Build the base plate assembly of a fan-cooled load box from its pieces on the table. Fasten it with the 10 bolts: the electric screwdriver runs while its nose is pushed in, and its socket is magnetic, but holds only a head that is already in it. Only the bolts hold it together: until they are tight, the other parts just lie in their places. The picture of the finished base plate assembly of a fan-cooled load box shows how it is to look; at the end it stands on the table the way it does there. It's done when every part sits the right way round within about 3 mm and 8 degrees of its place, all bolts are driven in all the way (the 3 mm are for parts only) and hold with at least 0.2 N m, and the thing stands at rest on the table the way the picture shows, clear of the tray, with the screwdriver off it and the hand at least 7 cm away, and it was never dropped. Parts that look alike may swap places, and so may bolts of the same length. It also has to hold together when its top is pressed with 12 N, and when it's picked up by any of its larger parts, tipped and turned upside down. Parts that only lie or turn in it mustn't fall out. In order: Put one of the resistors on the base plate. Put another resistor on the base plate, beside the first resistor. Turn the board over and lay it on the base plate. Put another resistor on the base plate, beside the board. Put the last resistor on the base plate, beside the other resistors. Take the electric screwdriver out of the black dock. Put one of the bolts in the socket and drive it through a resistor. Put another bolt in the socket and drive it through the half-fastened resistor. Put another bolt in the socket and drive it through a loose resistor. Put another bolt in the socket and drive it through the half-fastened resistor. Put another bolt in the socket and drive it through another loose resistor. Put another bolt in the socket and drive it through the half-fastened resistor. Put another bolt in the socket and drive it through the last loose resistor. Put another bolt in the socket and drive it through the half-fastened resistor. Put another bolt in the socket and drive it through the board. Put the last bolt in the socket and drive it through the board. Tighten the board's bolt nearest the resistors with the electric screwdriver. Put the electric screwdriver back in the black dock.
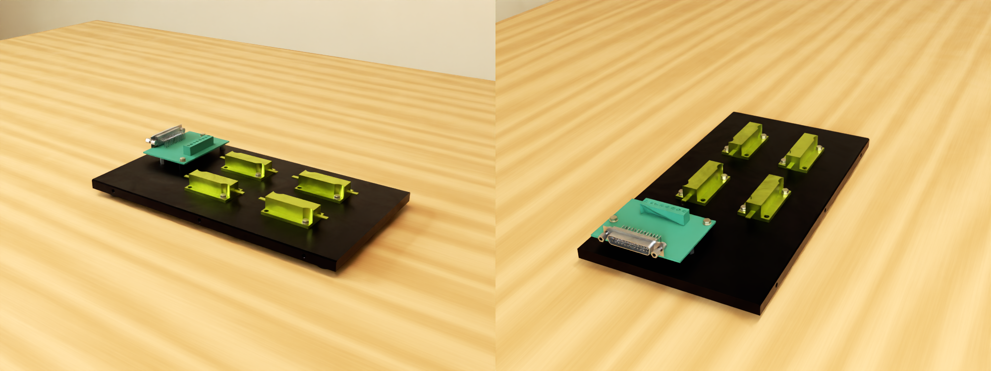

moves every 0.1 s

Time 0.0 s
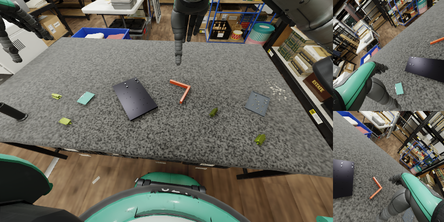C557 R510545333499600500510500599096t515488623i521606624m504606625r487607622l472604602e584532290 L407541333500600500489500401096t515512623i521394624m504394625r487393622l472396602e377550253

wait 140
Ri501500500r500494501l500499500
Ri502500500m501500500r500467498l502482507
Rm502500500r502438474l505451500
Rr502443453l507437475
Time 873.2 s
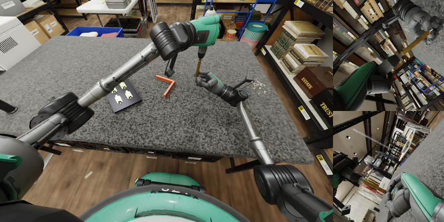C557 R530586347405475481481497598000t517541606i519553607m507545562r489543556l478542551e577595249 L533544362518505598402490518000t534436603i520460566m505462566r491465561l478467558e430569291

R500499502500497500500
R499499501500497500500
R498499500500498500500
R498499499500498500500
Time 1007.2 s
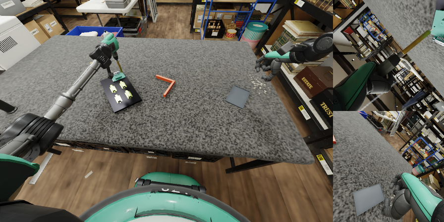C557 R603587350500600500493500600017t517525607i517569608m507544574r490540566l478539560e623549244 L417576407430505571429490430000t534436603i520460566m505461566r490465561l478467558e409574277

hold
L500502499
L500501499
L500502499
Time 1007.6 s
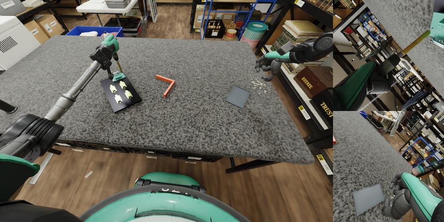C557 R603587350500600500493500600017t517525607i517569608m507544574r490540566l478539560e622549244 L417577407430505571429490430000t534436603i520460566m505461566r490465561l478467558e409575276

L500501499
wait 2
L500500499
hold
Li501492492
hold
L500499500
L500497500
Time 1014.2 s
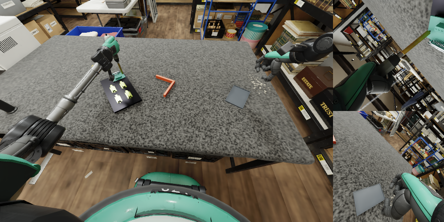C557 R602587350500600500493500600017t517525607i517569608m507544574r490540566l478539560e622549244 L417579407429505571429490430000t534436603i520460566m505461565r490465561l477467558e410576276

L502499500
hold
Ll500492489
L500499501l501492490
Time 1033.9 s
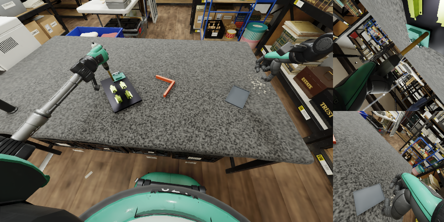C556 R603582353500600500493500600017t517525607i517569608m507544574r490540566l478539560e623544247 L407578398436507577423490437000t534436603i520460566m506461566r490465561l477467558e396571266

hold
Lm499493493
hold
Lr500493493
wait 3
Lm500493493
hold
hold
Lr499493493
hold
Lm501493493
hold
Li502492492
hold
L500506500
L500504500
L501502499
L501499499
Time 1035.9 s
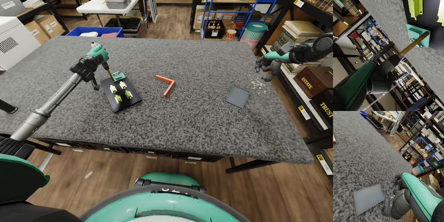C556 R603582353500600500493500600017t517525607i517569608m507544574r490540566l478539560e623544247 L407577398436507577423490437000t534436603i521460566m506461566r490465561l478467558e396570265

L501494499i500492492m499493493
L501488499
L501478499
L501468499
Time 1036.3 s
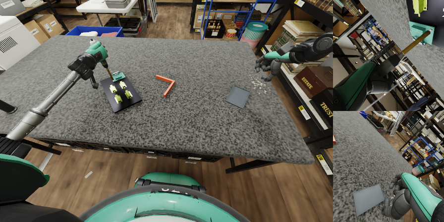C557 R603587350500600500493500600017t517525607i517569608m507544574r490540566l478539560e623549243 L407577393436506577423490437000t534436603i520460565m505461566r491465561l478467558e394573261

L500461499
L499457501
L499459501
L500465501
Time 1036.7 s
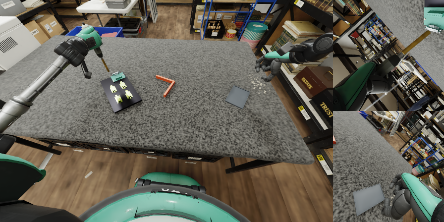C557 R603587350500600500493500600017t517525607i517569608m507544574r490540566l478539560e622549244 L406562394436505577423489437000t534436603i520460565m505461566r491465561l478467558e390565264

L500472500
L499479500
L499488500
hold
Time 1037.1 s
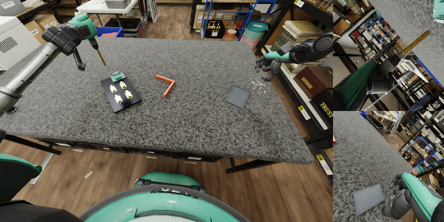C557 R603587350500600500493500600017t517525607i517569608m507544574r490540566l478539560e622549244 L406553394436505577423489437000t534436603i520460565m505461566r491465561l478467558e388561265

hold
Lm500493493
hold
hold
Li501492493
hold
hold
hold
hold
hold
hold
hold
hold
hold
hold
hold
Li501492492
hold
Lm501493493
hold
hold
hold
hold
Lm499493493r499493493
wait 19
Ll501491489 B499502500
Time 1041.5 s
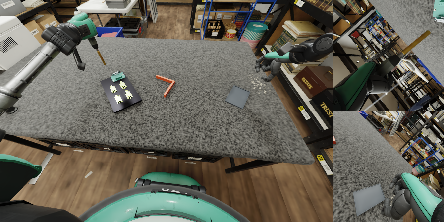C557 R603587350500600500493500600017t517525607i517569608m507544574r490540566l478539560e622549244 L406553394436505577423489437000t534436603i520460566m505461566r490465561l478467558e388560265

B498506500
B497511500
B496515500
B494519501
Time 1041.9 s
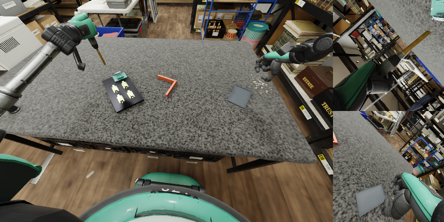C556 R598584356500600500493500600017t517525607i517569608m507544574r490540566l478539560e618546250 L402550401436505577423489437000t534436603i520460566m505461566r490465561l478467558e384558272

Ll499492490 B493523501
B492528501
B490532500
B489536500
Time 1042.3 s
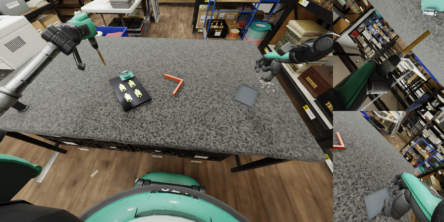C557 R599587352500600500493500600017t517525607i517569608m507544574r490540566l478539560e619548246 L403552396436505577423489437000t534436603i520460566m505461566r490465561l478467558e385560267

B488539501
B487543501
B486546501
Lm500492494 B485549500
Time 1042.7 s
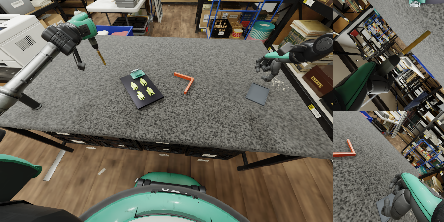C556 R600586352500600500493500600017t517525607i517569608m507544574r490540566l478539560e619548246 L404552397436505577423489437000t534436603i520460566m505461566r490465561l478467558e386559268

B484552501
B484554501
Li500492492 B483556501
Lm500493493l500492489 B482558501
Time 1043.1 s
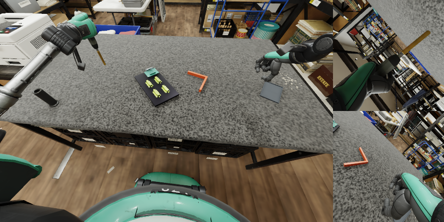C556 R599586352500600500494500600017t517525607i517569608m507544574r490540566l478539560e618548246 L403552399437505577423489438000t534436603i520460566m505461566r490465561l477467558e384559270

B482560501
B482561502
B481562501
B481562501
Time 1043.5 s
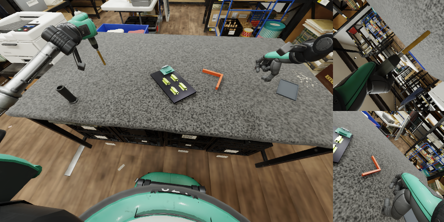C556 R602588357500600500494500600017t517525607i517569608m507544574r490540566l478539560e621549250 L407554404437506578422489438000t534436603i520460566m505461566r490465561l478467558e387561276

B482562501
B481562502
Li501492492 B481561501
B482560501
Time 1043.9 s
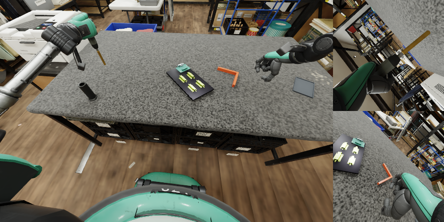C557 R600587350500600500494500600017t517525607i517569608m507544574r490540566l478539560e619549244 L404553397437506577423489438000t534436603i520460566m505461566r490465561l478467558e385560268

B483559501
B482558501
B483556501
B484554501
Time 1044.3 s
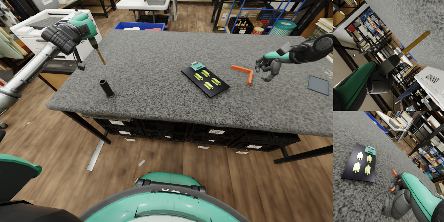C556 R600586350500600500495500600017t517525607i517569608m507544574r490540566l478539560e618548243 L405552399438506578422489439000t534436603i520460566m506461566r490465561l478467558e385560271

B485552501
B485549501
B486545501
Li502492492 B487542501
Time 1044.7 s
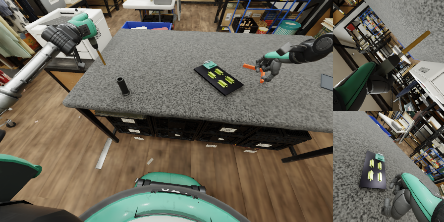C557 R601586353500600500492500600017t517525607i517569608m507544574r490540566l478539560e622548247 L404552396436506576423489437000t534436603i520460566m506461566r490465561l478467558e387559268

Lm500493492 B488539501
B489535501
B491531500
B492527500
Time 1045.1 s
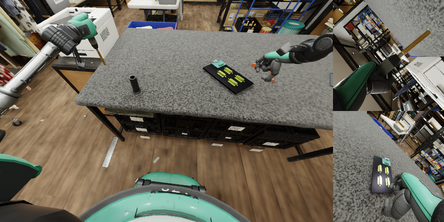C557 R602586350500600500494500600017t517525607i517569608m507544574r490540566l478539560e621548244 L406553396437506577423489438000t534436603i521460565m506462565r490465561l478467558e387560268

B493523500
Li500492493 B494519501
Lm500493493 B496515500
B497510500
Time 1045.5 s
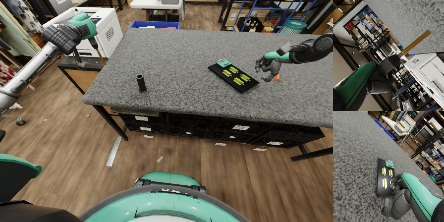C556 R602586353500600500494500600017t517525607i517569608m507544574r490540566l478539560e621548246 L406552399437505577423489438000t534436603i520460566m506462565r490465561l478467558e387559271

hold
hold
hold
hold
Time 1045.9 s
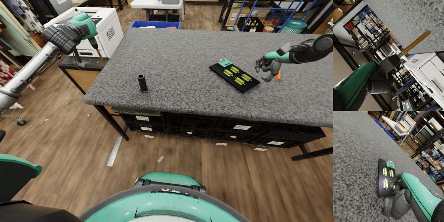C556 R602586353500600500494500600017t517525607i517569608m507544574r490540566l478539560e621548246 L407552399437505577423489438000t534436603i520460566m506462565r490465561l478467558e387559270

hold
hold
hold
hold
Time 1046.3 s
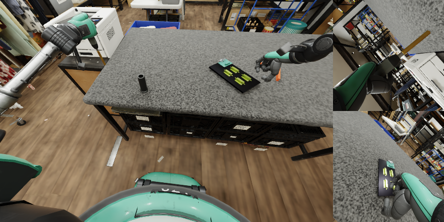C556 R602586353500600500494500600017t517525607i517569608m507544574r490540566l478539560e621548246 L406552399437506577423489437000t534436603i520460566m506462565r490465561l478467558e388559270

hold
hold
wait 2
Lm499492494
hold
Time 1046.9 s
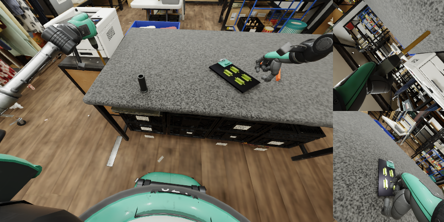C556 R602586353500600500494500600017t517525607i517569608m507544574r490540566l478539560e621548246 L406552399437505577423489437000t534436603i520460566m505461566r490465561l478467558e387559270

hold
hold
hold
Lm500493493
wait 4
Li501493492
Lr500493493
L503499499
L508499497500502500500m500493493
L517500495500505500500
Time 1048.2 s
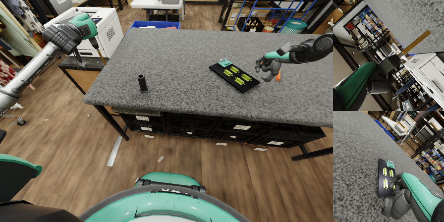C556 R602586353500600500494500600017t517525607i517569608m507544574r490540566l478539560e621548246 L408552399437505578422489438000t534436603i520460565m505461566r491465561l478467558e387560270

L527501493500507499500
L538500491499509499500
L547499489499512499500
L552498487500513500500
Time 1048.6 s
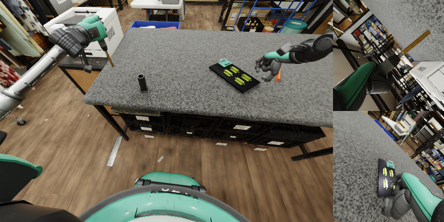C556 R602586353500600500494500600017t517525607i517569608m507544574r490540566l478539560e621548246 L422552395447506585415490448000t534436603i520460565m505461566r491465561l478467558e388560270

L553500487500514500500i501492492
L553501488500514499500r499493493
L552500488500514499500
L550501488500513499500
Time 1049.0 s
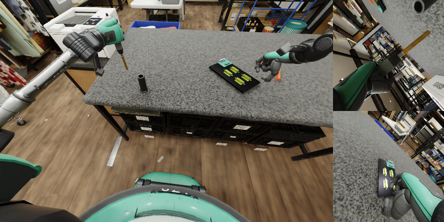C556 R602586353500600500494500600017t517525607i517569608m507544574r490540566l478539560e621548247 L444553391464505593407490465000t534436603i520460565m505461566r491465561l478467558e390562272

L543504490500511500500
L534509493499509500500m501493493
L522515496499506500500
L513522498
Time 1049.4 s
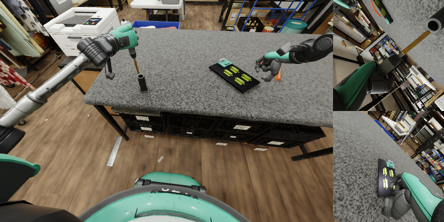C556 R602586353500600500494500600017t517525607i517569608m507544574r490540566l478539560e621548247 L458556388476505597403490477000t534436603i520460565m506461566r491465561l478467558e392564274

L505528499m500493493
L501532499500501500500
L499535499
L500535499r499493493
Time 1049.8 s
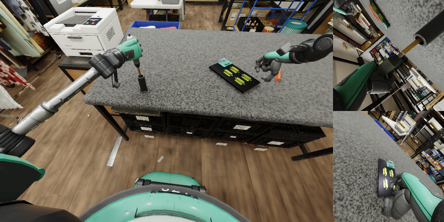C556 R602586353500600500494500600017t517525607i517569608m507544574r490540566l478539560e621548246 L460569388478505597403490478000t534436603i520460565m506461566r491465561l478467558e395571271

L500532500m499493493
L500525500
L500518500
L500511499i501492493
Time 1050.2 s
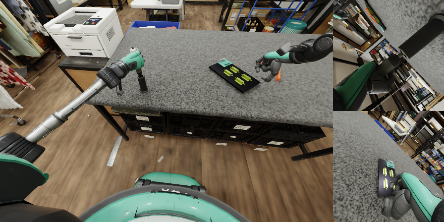C556 R602586353500600500494500600017t517525607i517569608m507544574r490540566l478539560e621548246 L460580388478505597403490478000t534436603i520460565m505461566r491465561l478467558e398576268

L500505499
hold
hold
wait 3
L500501500
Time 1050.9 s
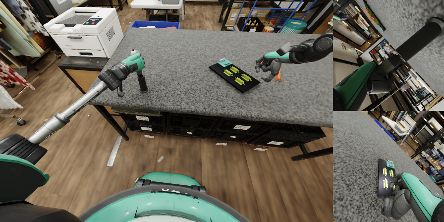C556 R602586353500600500494500600017t517525607i517569608m507544574r490540566l478539560e621548246 L460582388478505597403490478000t534436603i521460566m505461566r490465561l478467558e399577268

L500504500i500492492
L500506499
L500506499
L500499500m500493493r499493493
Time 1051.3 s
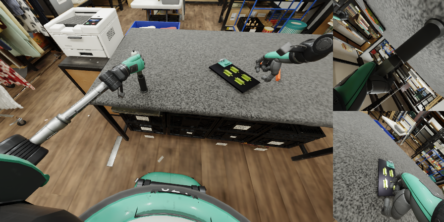C556 R602586353500600500494500600017t517525607i517569608m507544574r490540566l478539560e621548247 L460583388478505597403490478000t534436603i520460566m505461566r490465561l477467558e399578267

hold
hold
hold
hold
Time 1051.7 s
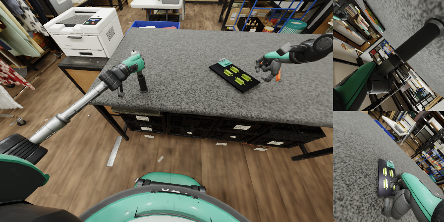C556 R602586353500600500494500600017t517525607i517569608m507544574r490540566l478539560e621548246 L460583388478505597403490478000t534436603i520460566m505461566r490465561l478467558e399577267

hold
Li501492492
hold
L500499500
L500500502
L499500503
